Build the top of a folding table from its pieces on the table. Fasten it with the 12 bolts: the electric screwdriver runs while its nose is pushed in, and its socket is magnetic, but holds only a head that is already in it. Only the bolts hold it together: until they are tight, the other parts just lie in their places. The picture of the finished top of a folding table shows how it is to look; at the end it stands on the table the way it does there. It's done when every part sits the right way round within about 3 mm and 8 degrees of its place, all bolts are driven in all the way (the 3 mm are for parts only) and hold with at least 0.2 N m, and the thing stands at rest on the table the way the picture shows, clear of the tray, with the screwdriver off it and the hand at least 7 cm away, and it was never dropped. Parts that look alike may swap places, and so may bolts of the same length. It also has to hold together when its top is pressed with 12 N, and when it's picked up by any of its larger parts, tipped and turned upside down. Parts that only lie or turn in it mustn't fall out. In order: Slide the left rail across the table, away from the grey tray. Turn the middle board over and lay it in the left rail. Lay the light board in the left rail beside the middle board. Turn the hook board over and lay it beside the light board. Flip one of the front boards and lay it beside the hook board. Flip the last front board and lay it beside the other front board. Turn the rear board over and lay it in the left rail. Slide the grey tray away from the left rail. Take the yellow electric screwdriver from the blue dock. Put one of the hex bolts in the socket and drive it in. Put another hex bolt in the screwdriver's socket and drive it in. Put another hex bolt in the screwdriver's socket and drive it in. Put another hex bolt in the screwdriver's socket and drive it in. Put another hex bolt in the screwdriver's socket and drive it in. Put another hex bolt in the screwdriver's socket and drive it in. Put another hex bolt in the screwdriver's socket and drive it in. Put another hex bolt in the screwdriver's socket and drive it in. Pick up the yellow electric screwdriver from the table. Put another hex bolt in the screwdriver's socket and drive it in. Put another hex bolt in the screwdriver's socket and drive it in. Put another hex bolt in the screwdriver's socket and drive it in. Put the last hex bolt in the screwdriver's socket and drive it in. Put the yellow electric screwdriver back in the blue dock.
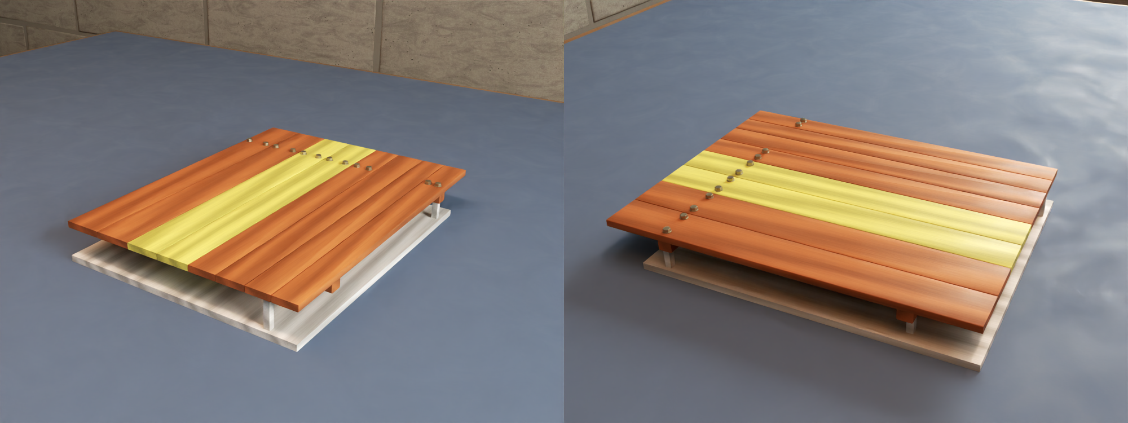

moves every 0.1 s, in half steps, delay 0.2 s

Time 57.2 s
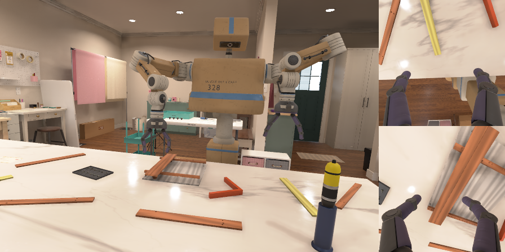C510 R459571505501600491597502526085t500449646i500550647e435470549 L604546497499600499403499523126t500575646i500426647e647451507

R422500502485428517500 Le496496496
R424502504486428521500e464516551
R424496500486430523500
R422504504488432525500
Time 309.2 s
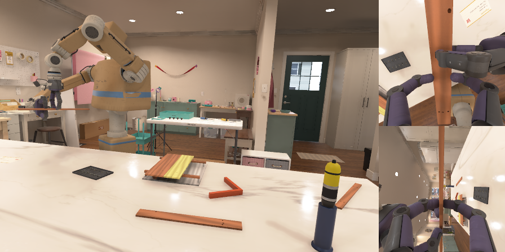C510 R331530524572501431497600498001t500489629i500507630e275511627 L339532533499600499428499569029t500524630i500478630e387436528

R500496502
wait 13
Ri500479485
hold
hold
Lt500488494i500518491
Lt500495498i500508497
Lt500501500i500499500
Lt500503500i500497500
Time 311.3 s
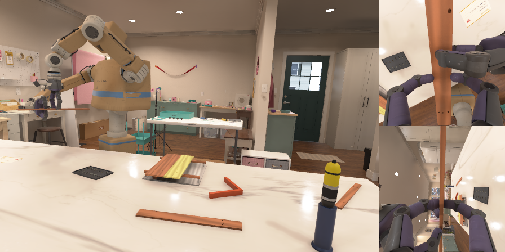C510 R331530524572501430497600498001t500490629i500507630e275511627 L339532533499600499428500569029t500524630i500478630e387436529

Lt500505500i500495500
Lt500508501i500492500
Lt500506500
Lt500503500
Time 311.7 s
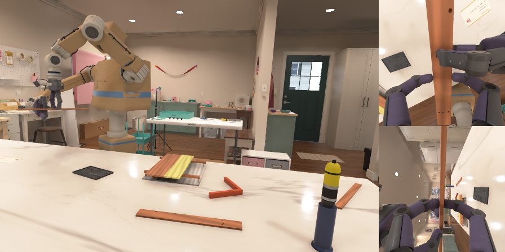C510 R331530524572501430497600498001t500490629i500507630e275511627 L339532533499600499428500569034t500527630i500476630e387436528

Lt500500499i500499501
Lt500499500
hold
L502492502
L502486500
L510480493
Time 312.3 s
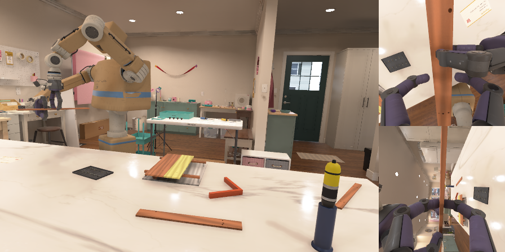C510 R331530524572501430497600498001t500490629i500507630e275511627 L339532533499600499428500569045t500531630i500470631e387436528

L519474485
L532470468e532494478
Rt500512492 L545472453
L555476438e551506456
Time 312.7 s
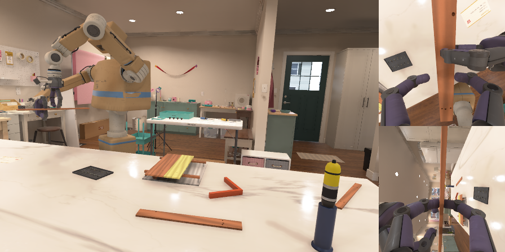C510 R331530524572501431497600498001t500490629i500507630e275511627 L341528531499600499428499569045t500531630i500470631e390434528

L563478429e555514452
R502498502502500498500 L563482431e553516456
R504498504506500494500 L554484442500500498500
R507496510517500483500 L541486455
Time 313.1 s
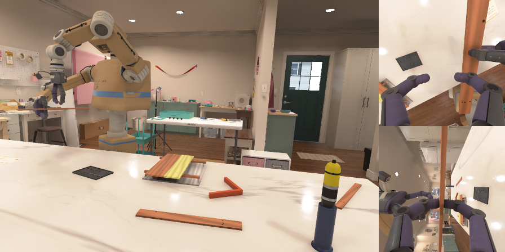C510 R331530524572501430497600498001t500490629i500507630e275511627 L352523518498600500428499569045t500531630i500470631e402435519

R511496515530500470500 L526490472
R516496521547500454500 L513494487e503510490
R522498526562498439500i500479484
R524498528571498429500
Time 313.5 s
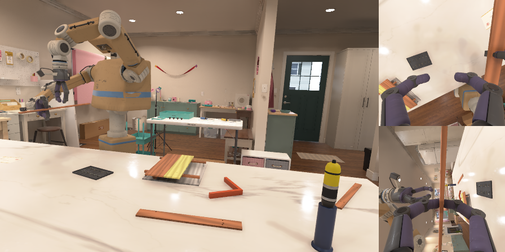C510 R332530525572500430510599511001t500490629i500507630e275512629 L360521508499600500428499569045t500531630i500470631e411435515

R526498530575500426500
R528496530577500424500
R526496528577498424500e505526520
R526496528577498424500
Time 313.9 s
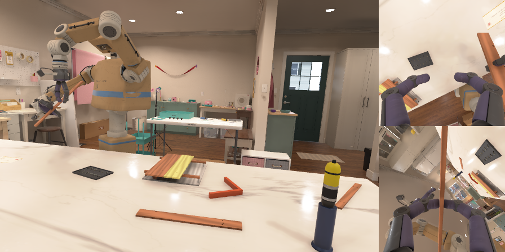C510 R335529528572500431547573549001t500490629i500507630e276518634 L361521507499600500428499569045t500531630i500470631e411436514

R528496528579500424500
R526496530577500424500
R526498530575498424500
R526498528577498424500
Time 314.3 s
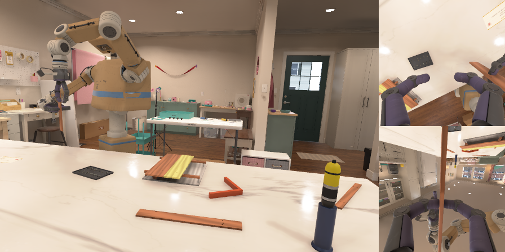C510 R340530533572500430569491572001t500490629i500507630e277525639 L361521507499600500428499569045t500531630i500470631e411436514

R526496526575500426500 L500498504
R526498528575500426500 L491498513
R526498526567498433500e519522517 L480498524
R522496522554498444500 L465500539
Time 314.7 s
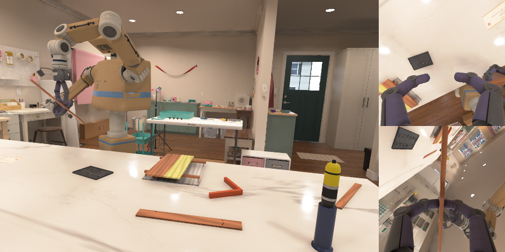C510 R345532538571499430544423546001t500490629i500507630e282532644 L361521507499600500428499569045t500531630i500470631e411436514

R515496515539500461500 L452502552
R509498511524500476500 L441504565
R502498506511500489500 L433502569
L437502567
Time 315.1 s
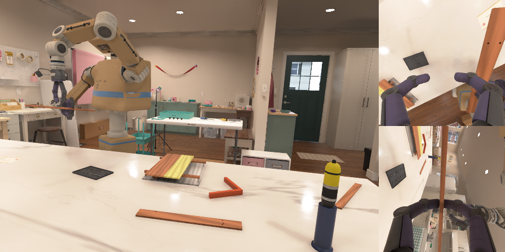C510 R349533543571499430507401508001t500490630i500507630e286536647 L354521514499600500428500569045t500531630i500470631e404437517

R502496502500500500500 L446502558
R502496502500500500500 L465500541
R502498502 L478498526
L489498515
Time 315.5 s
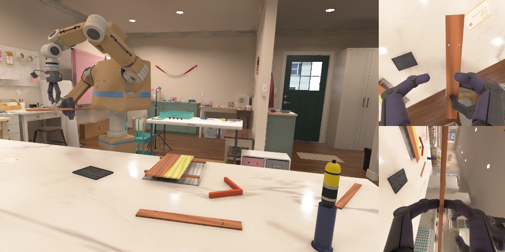C510 R349533543571499430502400503001t500490630i500507630e287537647 L342522526500600500428500569045t500531630i500470631e390438524

hold
hold
hold
hold
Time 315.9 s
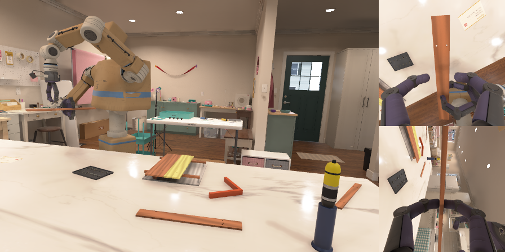C510 R350533544571499430502400503001t500490630i500507630e287537647 L337523531499600500428500569045t500531630i500470631e387439526

hold
Rt500512493
hold
hold
hold
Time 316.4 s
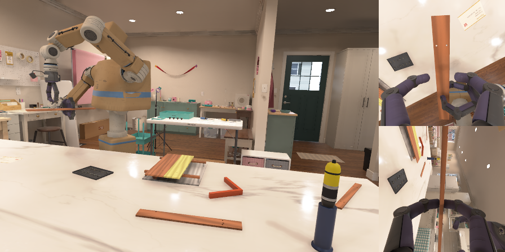C510 R350533543571499430502400503001t500490630i500507630e287537647 L337523531499600500428500569045t500531630i500470631e387439526

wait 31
L506500506
L513504513
L522512522500502500500
L528518528
L530522530
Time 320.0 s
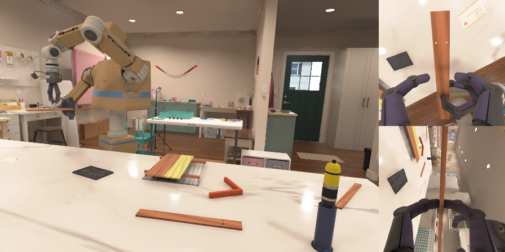C510 R350533543571499430502400503001t500490630i500507630e287537647 L338524532499600500428500569045t500531630i500470631e388439525

L530526528
L522528520502500500500
L513526513
L504520506
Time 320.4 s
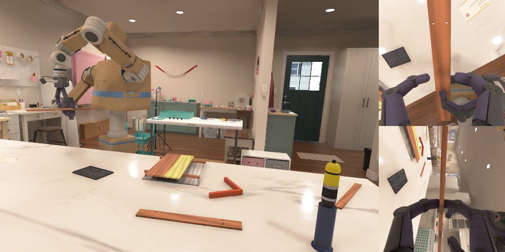C510 R350533543571499430502400503001t500490630i500507630e286537647 L344529538499600500428500570045t500531630i500470631e390440522

L502516504
L502508502
hold
Ri500479483
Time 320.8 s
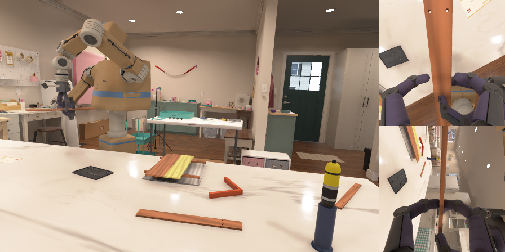C510 R350533543571499430502400503001t500490630i500507630e286537647 L345534539499600500428499570045t500531630i500470631e389443521

L502498502
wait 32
Lt500493500i500505500
hold
Li500505500
Lt500499499i500504498
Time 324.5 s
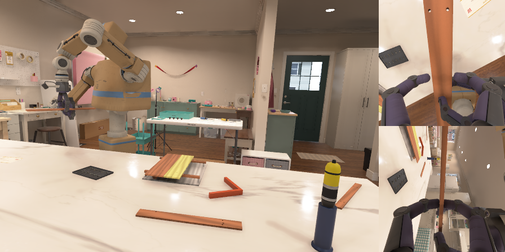C510 R350533543571499430502400503001t500490630i500507630e287537647 L345534539499600500428499570039t500528630i500472631e389444520

Lt500497498i500508497
Lt500494497i500510495
Lt500492496i500513494
Lt500489495i500516492
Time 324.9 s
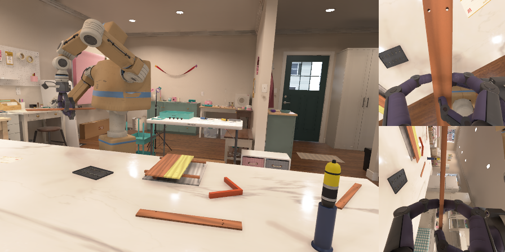C510 R350533543571499430502400503001t500490630i500507630e287537647 L345534539499600500428499570031t500525629i500477630e389444520

hold
Lt500487495i500518492
Li500519492
hold
hold
Li500519491
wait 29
Rt500508495i500484488
Rt500502499i500495497
Rt500499500i500501500
Rt500496500i500503500
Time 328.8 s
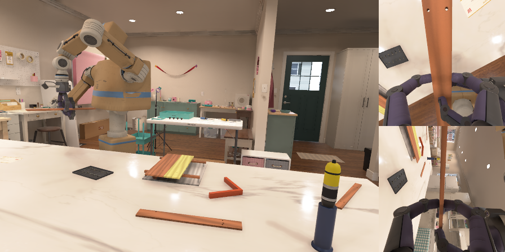C510 R350533543571499430502400503001t500490630i500507630e287537647 L345534539499600500428499570029t500523629i500477630e389444520

Rt500495500i500507500
Rt500485501i500517499
Rt500489501i500514500
Rt500494500i500509500
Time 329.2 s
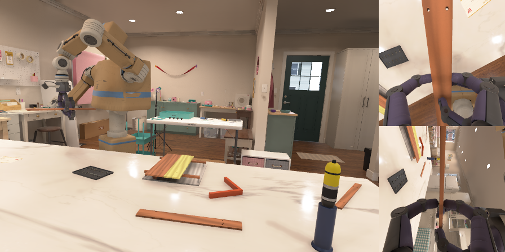C510 R350533543571499430502400503007t500486630i500510630e286537647 L345534539499600500428499570029t500523629i500477630e389444520

hold
hold
hold
hold
hold
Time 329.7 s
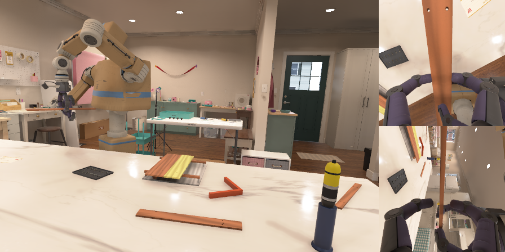C510 R350533543571499430502400503030t500476630i500523630e286537647 L345534539499600500428499570029t500523629i500477630e389444520

hold
R500496504
R493496513
R480498524
R465498539
R454498550
R455498547
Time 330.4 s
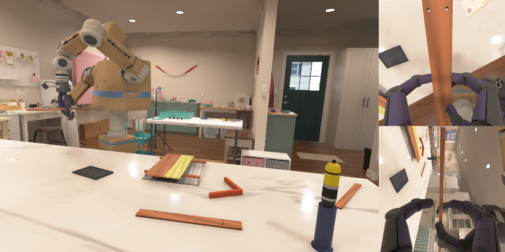C510 R346533547571499430502400503030t500476630i500523630e285537650 L345534539499600500428499570029t500523629i500477630e389444520

R465498537
R481498519
R495498508
hold
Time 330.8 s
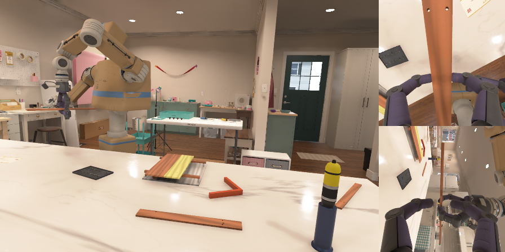C510 R337533555571499429502400503030t500476630i500523630e280535660 L345534539499600500428499570029t500523629i500477630e389444520

hold
R502498500
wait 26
R498498504
R491498513
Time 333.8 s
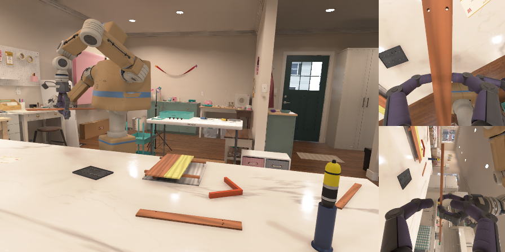C510 R337533556571499430502400503030t500476630i500523630e279534661 L345534539499600500428499570029t500523629i500477630e389444520

R480496526
R463496541
R448498554 L504500498
R435498567 L509506489
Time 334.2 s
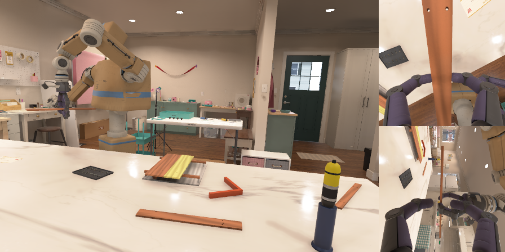C510 R333533560571499430502400503030t500476630i500523630e278533664 L345534539499600500428499570029t500523629i500477630e389444520

R429498571 L520514474
R427496574 L533524457
R429496573e481448568 L546536442
R431496569 L553546430500498500500
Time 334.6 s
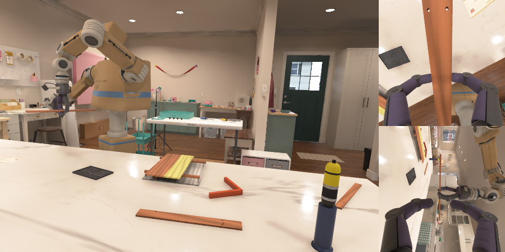C510 R321533572571500429502400503030t500476630i500523630e273527679 L346536536499600500428499570029t500523629i500477630e391445518

R437496563 L558550423
R452496550 L558550421498498500500
R467498537 L560550421e553544460
R482498521 L560550419498498500500
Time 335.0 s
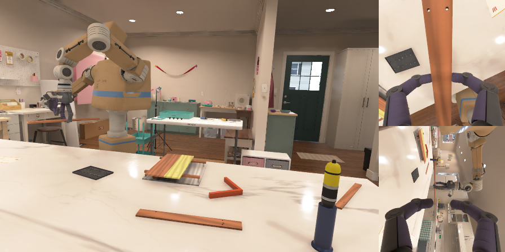C510 R304533588571500429502400503030t500476630i500523630e270516693 L358547520499600501428499569029t500523629i500477630e400451509

R495498508 L560550419e558554466
L560548419498498502500
L560548421e554554476
L558548421498498500500
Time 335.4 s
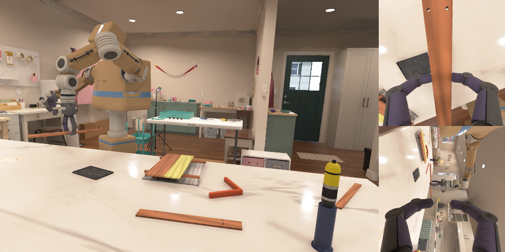C510 R300533592571499430502400503030t500476630i500523630e270513697 L371558503499600500427499568029t500523629i500477630e413460501

L556550424e535546489
L553548428498498500500e532548494
Re498504498 L546538438
L535526453498498500500e512522497
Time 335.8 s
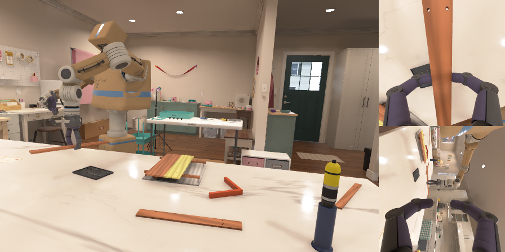C510 R300533592571499430502400503030t500476630i500523630e270513697 L383570486499600500426499567029t500523629i500477630e423471497

Re500496494 L524516470
L513510489e502512498
Re500494494 L502498496
hold
